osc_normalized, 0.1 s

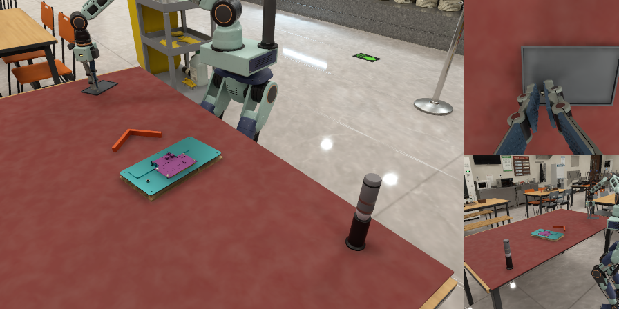R 446 -450 38, 0 0 -100, -84 -54 0, 11. Base. Camera 1185 1017 671, -63 -54 -56, -65 76 -1

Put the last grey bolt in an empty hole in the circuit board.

[0.003, 0.002, -0.005, 0.002, -0.002, 0.011, 0.85, 0.000, 0.000, 0.000]
